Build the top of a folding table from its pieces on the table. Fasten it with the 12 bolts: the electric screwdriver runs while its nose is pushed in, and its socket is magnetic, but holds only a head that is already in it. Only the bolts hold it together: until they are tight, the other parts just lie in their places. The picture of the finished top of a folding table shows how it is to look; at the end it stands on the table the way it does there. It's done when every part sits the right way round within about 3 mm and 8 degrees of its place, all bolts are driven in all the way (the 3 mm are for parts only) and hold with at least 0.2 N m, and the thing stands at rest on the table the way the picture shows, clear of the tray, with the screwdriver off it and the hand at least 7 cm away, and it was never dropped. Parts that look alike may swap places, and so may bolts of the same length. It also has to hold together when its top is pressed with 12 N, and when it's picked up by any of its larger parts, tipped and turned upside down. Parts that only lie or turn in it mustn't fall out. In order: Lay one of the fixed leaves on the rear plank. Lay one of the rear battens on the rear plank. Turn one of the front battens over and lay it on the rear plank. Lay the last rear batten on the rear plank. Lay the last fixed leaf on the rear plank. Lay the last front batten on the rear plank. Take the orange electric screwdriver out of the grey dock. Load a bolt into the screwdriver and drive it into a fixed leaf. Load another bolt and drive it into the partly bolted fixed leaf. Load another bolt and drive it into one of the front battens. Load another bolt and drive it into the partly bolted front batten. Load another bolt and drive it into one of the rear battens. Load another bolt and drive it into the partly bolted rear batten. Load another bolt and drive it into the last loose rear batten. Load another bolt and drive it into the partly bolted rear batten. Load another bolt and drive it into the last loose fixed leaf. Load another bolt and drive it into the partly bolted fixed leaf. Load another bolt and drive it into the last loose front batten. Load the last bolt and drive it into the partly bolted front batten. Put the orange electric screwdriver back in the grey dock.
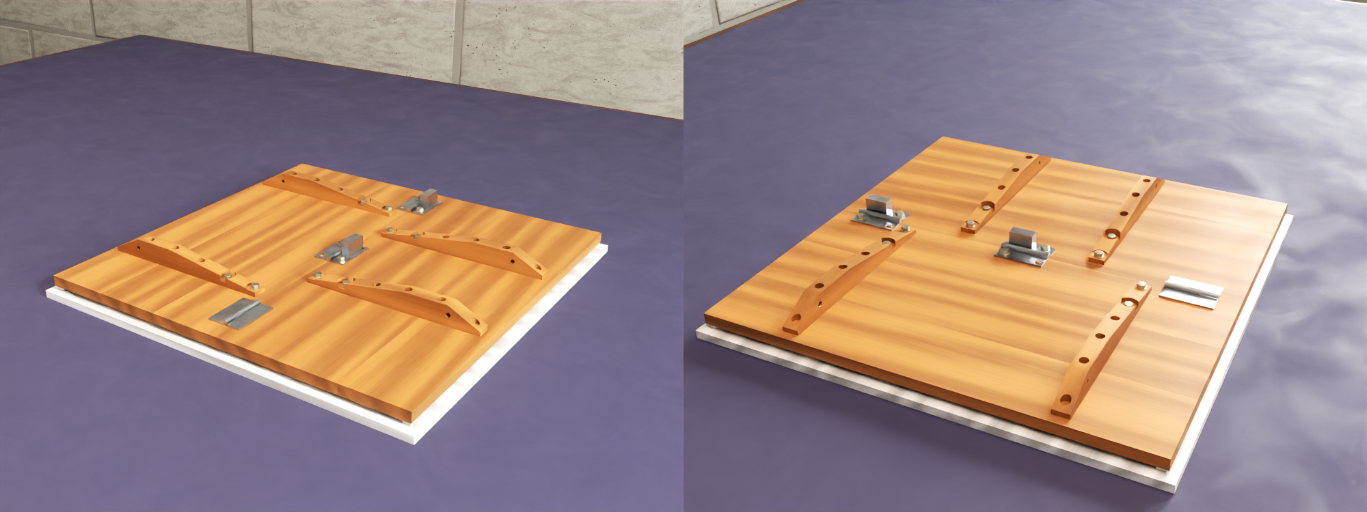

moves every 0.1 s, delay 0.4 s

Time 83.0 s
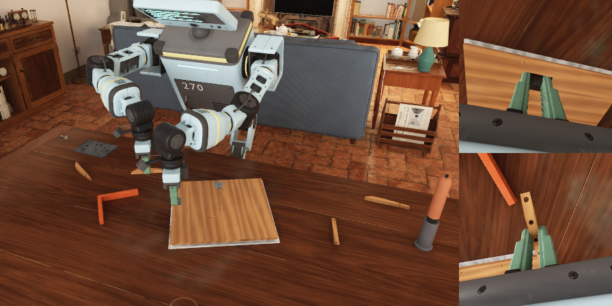C529 R429676533500600500490500600010e381607594 L455676492500600500491500600017e505624550

hold
hold
B500502500
B502506500
B504513500
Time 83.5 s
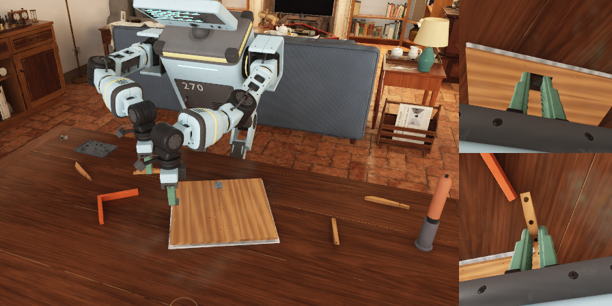C529 R430676533500600499491501600010e382607593 L455676491500600499491500600017e505623550

L501501499 B506520500
B508525500
B509529500
B510532500
B510533500
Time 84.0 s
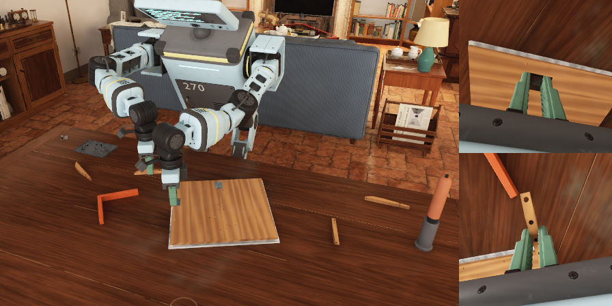C529 R433676531501600499491501600010e386607590 L458675489500600499491501600017e509623547

B510533500
B510531500
B509528500
B507524500
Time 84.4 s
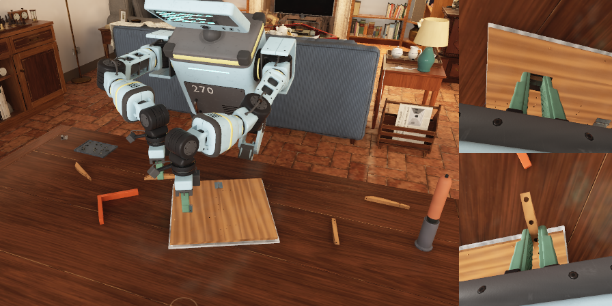C529 R444676523500600499491501600010e398607581 L469676481500600499491500600017e521623538

B505519500
B504512500
B502505500
hold
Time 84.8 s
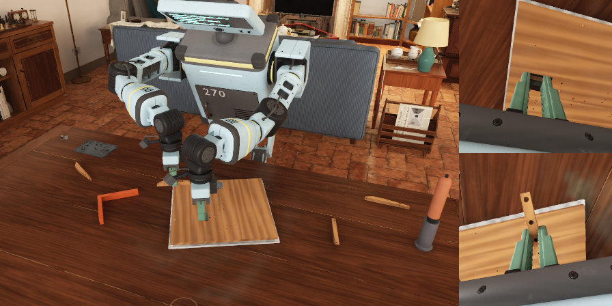C529 R455676514500600500491500600010e408607574 L480676472499600500491500600017e531623530

hold
hold
hold
hold
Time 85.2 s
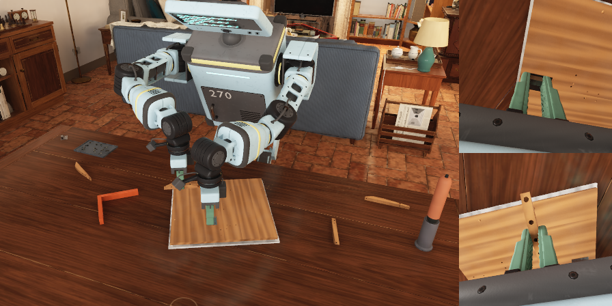C529 R459676511500600500491500600010e411607571 L484676469499600500491500600017e534623528

hold
hold
hold
hold
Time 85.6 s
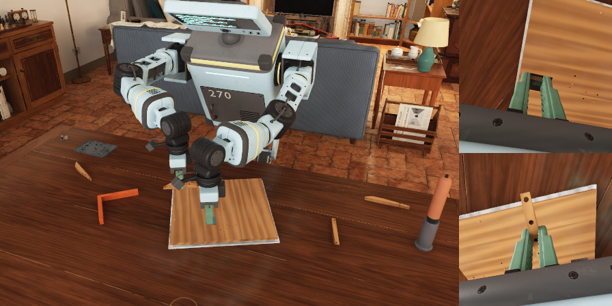C529 R459676511500600499491501600010e411607572 L484676469500600500491500600017e534623528

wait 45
L501501500
L504504501
L509508502
L514513503
L516517503
L515518503
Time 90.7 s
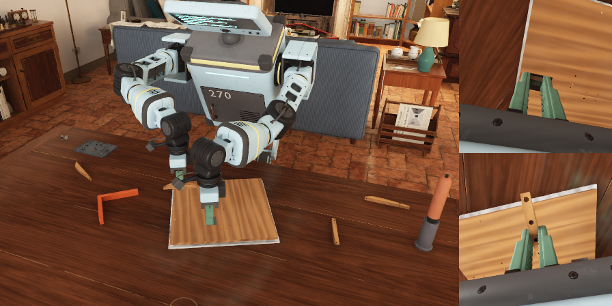C529 R459676511500600499491501600010e411607572 L484676470500600499491501600017e534623528

L511516502
L506511501
L502508500
L500506499
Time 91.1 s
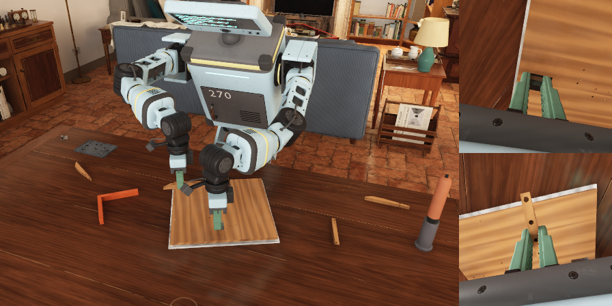C529 R459676511500600499491501600010e411607572 L491683471500600499491501600017e544631526

L500504500
L500502500
L500502500
hold
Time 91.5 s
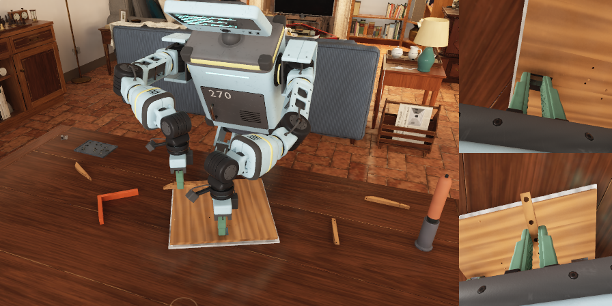C529 R459676511500600499491501600010e411607572 L492687471500600500491500600017e546633527

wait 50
L499501500500500500515
L499501500500500500510
hold
hold
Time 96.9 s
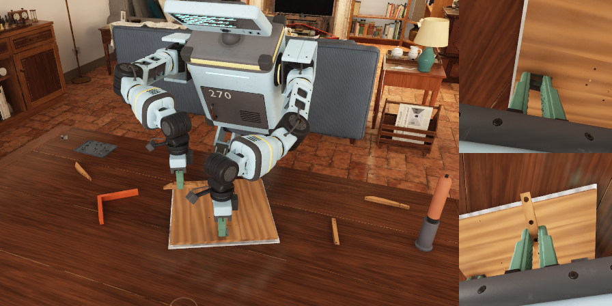C529 R459676511500600499491501600010e411607572 L492688471500600500491500600017e545633527

hold
L501497500
L501493500
L500485500
L501479500
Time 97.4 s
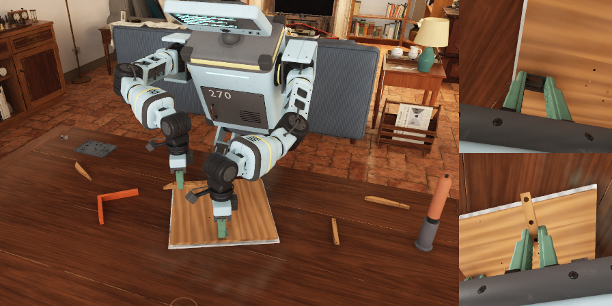C529 R459676511500600499491501600010e411607572 L492688471500600500491500600027e545633527

L507478501500504500500
L515480503500509500503
L527485504500516500500
L536492506500522500500
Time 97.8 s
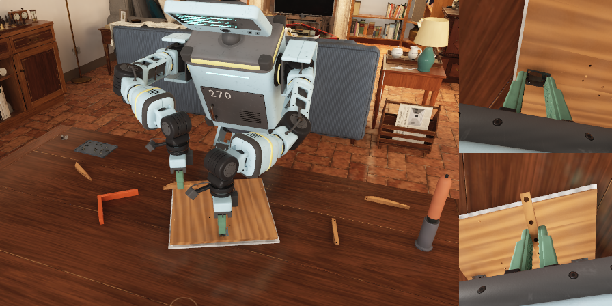C529 R459676511500600499491501600010e411607571 L492683471500600499491501600027e546632526

L544497508501525500500
L547499508501527500500
L548499507501528500500
L548499508501528500500
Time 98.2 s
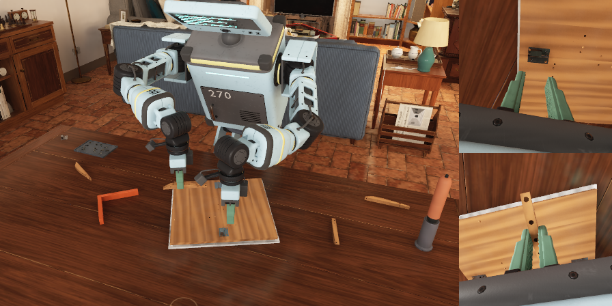C529 R459676511500600499491501600010e411607572 L504675473500600499515501599030e560631524

L548499508500528500500
L547499508500527500500
L547499508501527500500
L547499508501528500500
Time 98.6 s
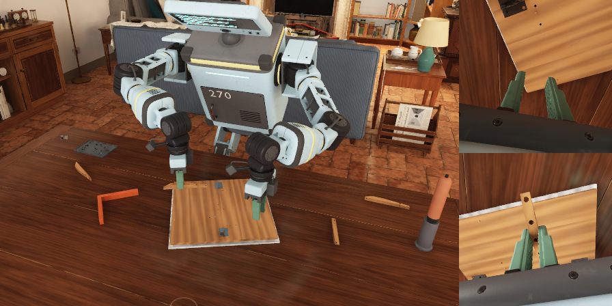C529 R459676511500600499491501600010e411607572 L522675475499600500549501587030e576631525

L547499508500528499500
L547500508500528499500
L547499508501528500500
L546499507501528500500
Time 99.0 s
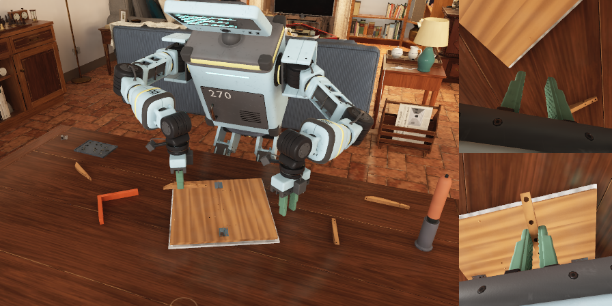C529 R459676511500600499491501600010e411607572 L546674479499600500584501555030e600629533

L543500507500525500500
L538499506500522500500
L528499505500517500500
L518499503500511500500
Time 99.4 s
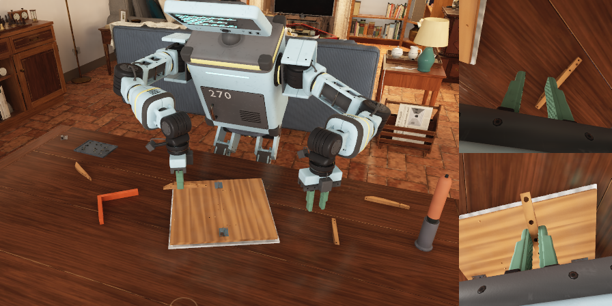C529 R459676511500600499491501600010e411607572 L566674482500600500599500515030e615626542

L508500501
hold
L500500500
hold
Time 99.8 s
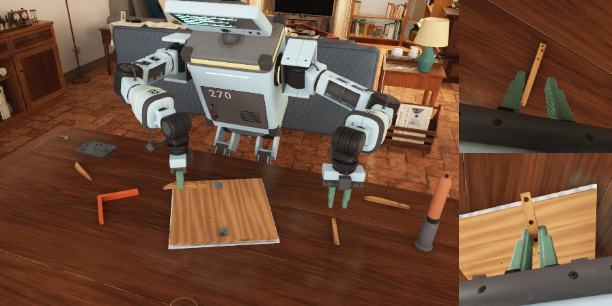C529 R459676511500600499491501600010e411607572 L579674484499600500599501489030e622623548

hold
hold
hold
hold
L500500500500501500500
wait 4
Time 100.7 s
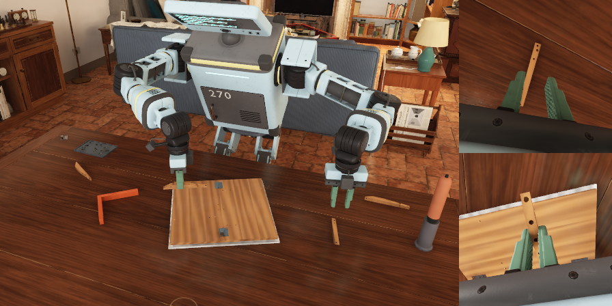C529 R459676511500600499491501600010e411607572 L580673484499600500599501488030e623623548

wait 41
L500500500500500500488
L500503498
L500508496
L499515491500501500500
L498523485500503500500
L498527484500503500500
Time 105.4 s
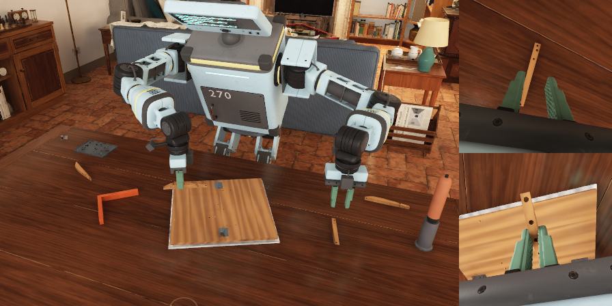C529 R459676511500600499491501600010e411607572 L580674484499600500599501487026e623623548

L499526486500502500500
L500521490500502500500
L500514496
L499508499
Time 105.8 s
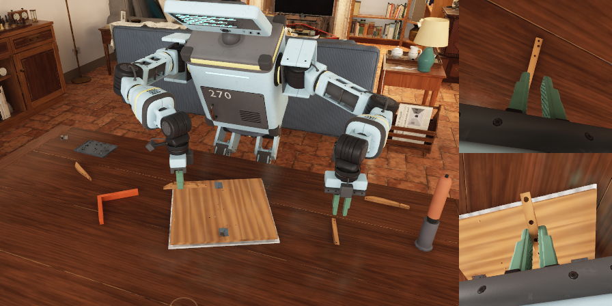C529 R459676512500600499491501600010e411607572 L579680480499600500599501485018e620626546

hold
L498503500
L496503500
L494503501
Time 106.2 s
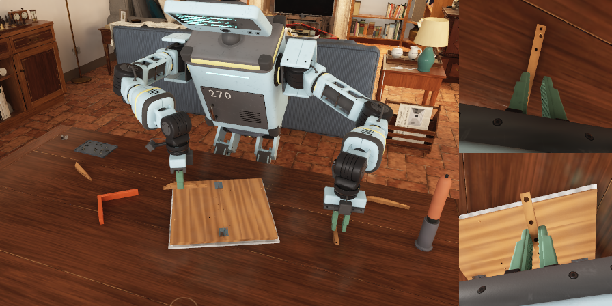C529 R459676511500600499491501600010e411607571 L579689476499600501598501483018e616629543

L493503501
L493504501
L495503501
L496501501
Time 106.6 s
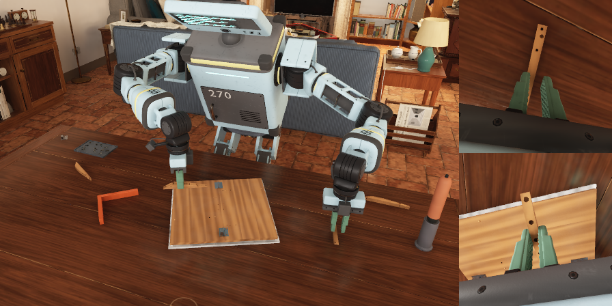C529 R459676512500600499491501600010e411607572 L578690476499600500598501483018e615630543

L495500501500500500512
L496498500
L499495500
L501491501
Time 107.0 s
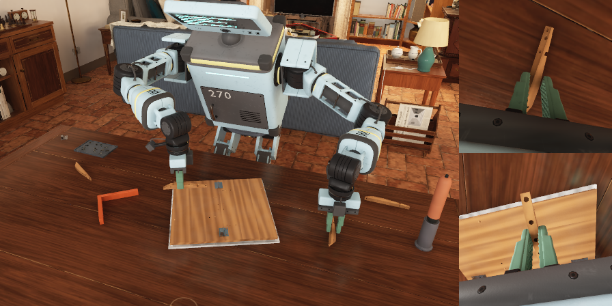C529 R459676511500600500491501600010e411607571 L575691476499600501598501483018e614631543

L501486502500501500500
L502484507500504500500
L505484514500508500500
L506486516500509500500
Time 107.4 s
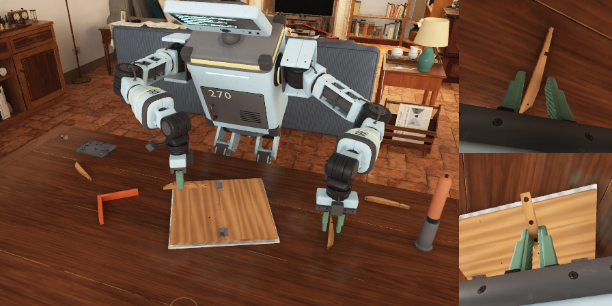C529 R459676511500600499491501600010e411607571 L574689477499600501598501483030e614630543

L504489513500508500500
L502493508500505500500
L501497504500502500500
L500500501
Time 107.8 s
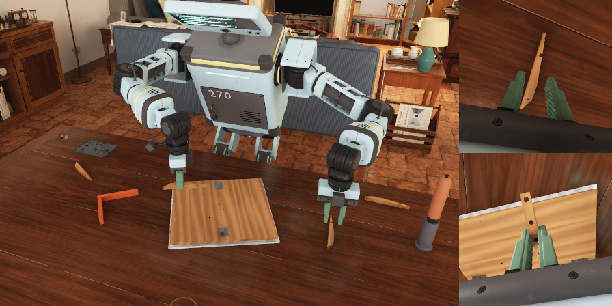C529 R459676511500600499491501600010e411607572 L576682481499600500597501475030e619627546

hold
hold
hold
hold
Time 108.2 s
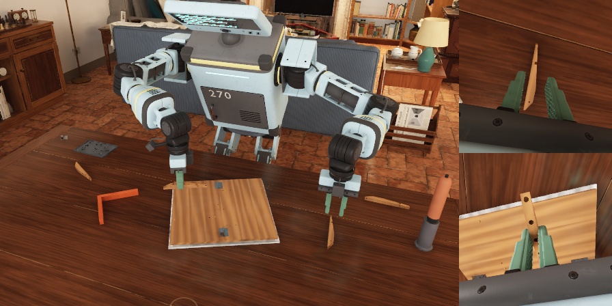C529 R459676511500600499491501600010e411607572 L576680484499600500595500468030e621626547

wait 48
L500500499500500500488
L499503495
L498506489500499500500
L497511481500498500500
L496515475500498500500
L496517476500498499500
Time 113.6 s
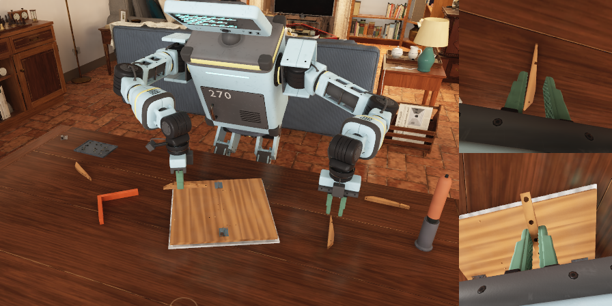C529 R459676511500600499491501600010e411607572 L576680483499600500595501469018e621626547

L497516481500498499500
L499513489
L500509495
L500506499
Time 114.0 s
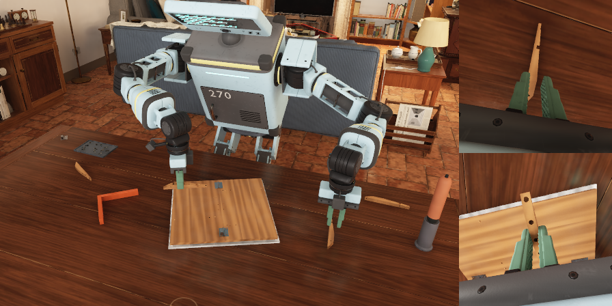C529 R459676511500600499491501600010e411607572 L575687473500600501596500472018e612630541

L499503500
L498502501
L496503501
L494503501
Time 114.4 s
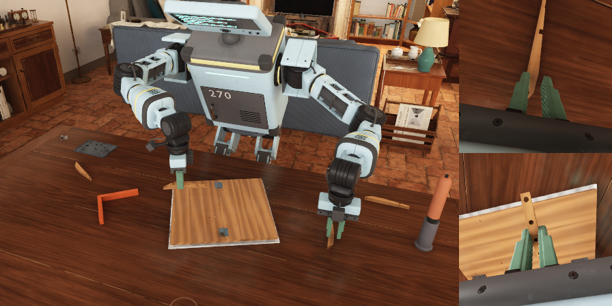C529 R459676512500600499491501600010e411607572 L574690470500600501596500472018e609631539

L493504502
L495504502
L496503501
L497502501
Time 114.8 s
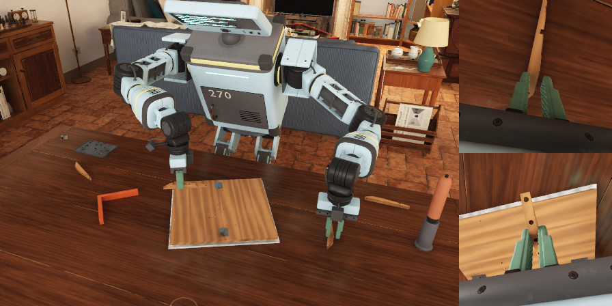C529 R459676512500600499491501600010e411607571 L573690471500600500596500472018e609632539

L497500501500500500512
L498497501
L499493500
L501489501
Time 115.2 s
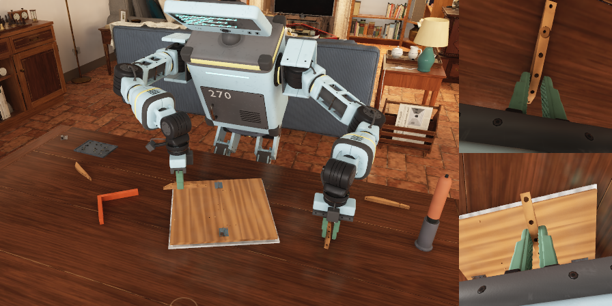C529 R459676511500600500491501600010e411607571 L571692471500600501596500472018e608632538

L502486504
L503486511
L504487518
L505488521
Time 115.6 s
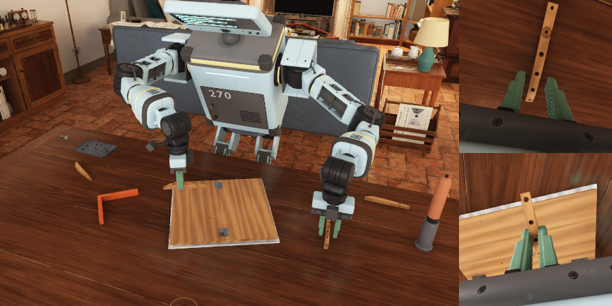C529 R459676511500600499491501600010e411607572 L570689472500600501596500472030e608631538

L505488522
L504491518
L503494513
L501497507
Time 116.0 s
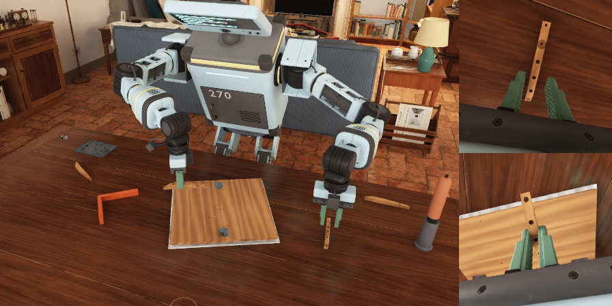C529 R459676511500600499491501600010e411607572 L572683478500600500596500472030e615628542

hold
hold
hold
hold
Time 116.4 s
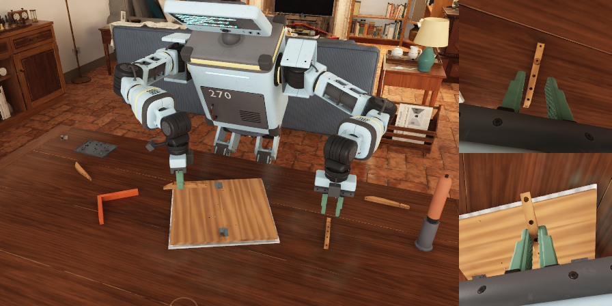C529 R459676511500600499491501600010e411607572 L574680484500600500596500472030e619626546

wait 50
L500501499
L499505496
L499510493
L498514491
L497517490500499500500
L498518492
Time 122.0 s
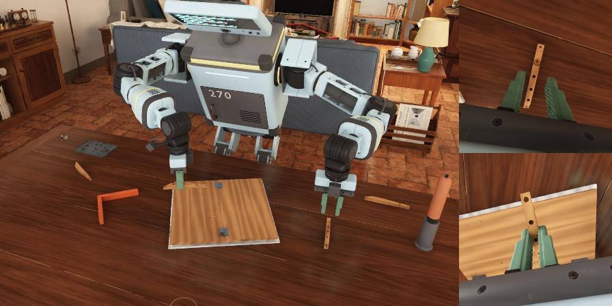C529 R459676511500600499491501600010e411607572 L573680484500600501596500472030e619627546

L499515496
L500512499
L500510500
L500507500
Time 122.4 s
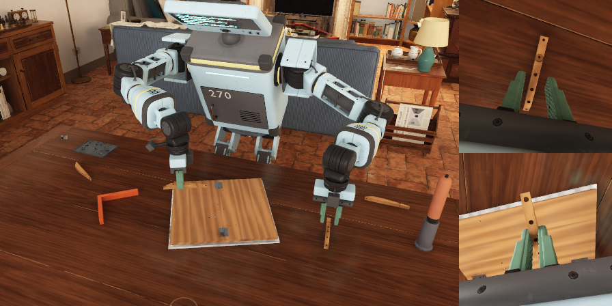C529 R459676511500600499491501600010e411607572 L572688480500600501596500473030e615630543

L500503499
L500501499
hold
L500500500500500501470
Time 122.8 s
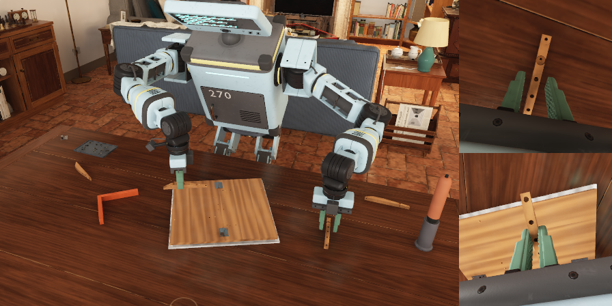C529 R459676511500600499491501600010e411607572 L572692479500600501596500473030e615632543

hold
hold
hold
hold
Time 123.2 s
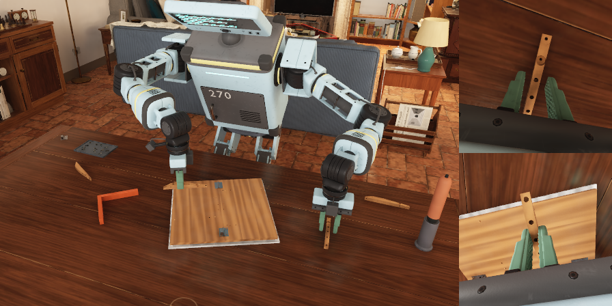C529 R459676511500600499491501600010e411607572 L572693479500600501596501473026e615632543

hold
hold
hold
hold
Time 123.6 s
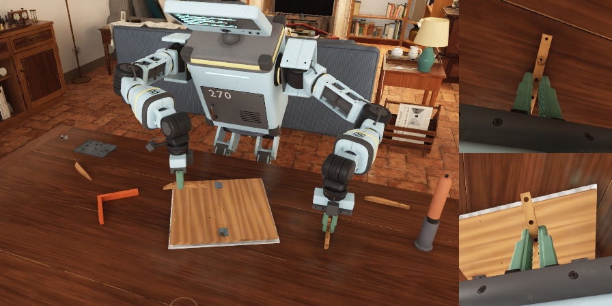C529 R459676511500600499491501600010e411607572 L572693479499600501596501473010e615632543

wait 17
L500497500
L500492500
L499484501
L497479501500498499500
L490478500500491499500
L480480500500484500500
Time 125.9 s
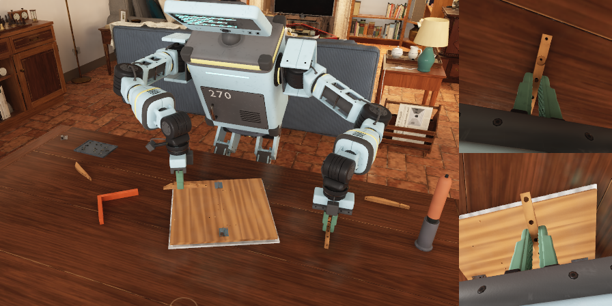C529 R459676511500600499491501600010e411607571 L572691479499600501596501473010e615631543

L469486500500476500500
L460491500500468500500
L454495501500464500500
L453497500500463500500
